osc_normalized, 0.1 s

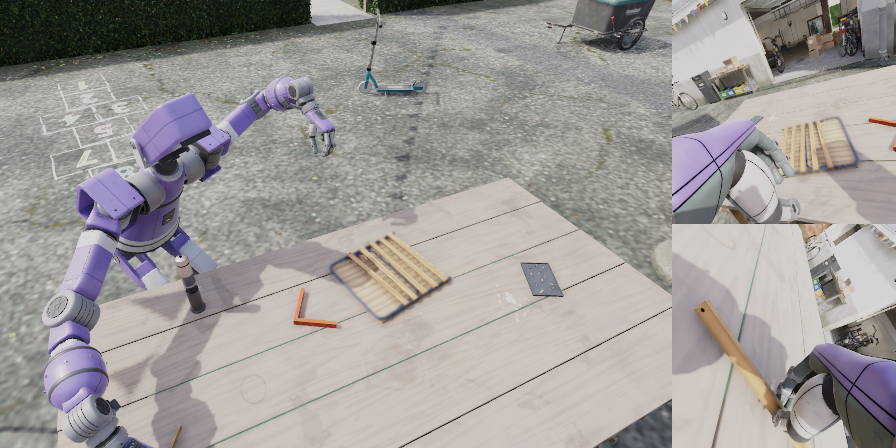R 607 -613 34, 19 -37 -91, 89 46 0, 1, tips 16 41 122, 23 57 124, 7 57 124, -10 43 56. L 430 390 312, 7 -23 -97, -99 8 -9, 24, tips 15 -27 124, 24 -66 125, 7 -67 125, -10 -40 66. Base. Camera 1127 -690 1063, -39 66 -64, 87 50 -1

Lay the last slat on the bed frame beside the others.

[0.035, 0.078, 0.087, -0.004, 0.000, 0.024, 0.99, 0.000, 0.000, 0.000, 0.000, 0.000, 0.000, 0.000, 0.000, 0.000, 0.000, 0.000, 0.000, 0.000, 0.000, 0.000, 0.000, 0.000, 0.000, 0.50, 0.000, 0.000, 0.000, 0.000, 0.000, 0.000, 0.000, 0.000, 0.000, 0.000, 0.000, 0.000, 0.000, 0.000, 0.000]
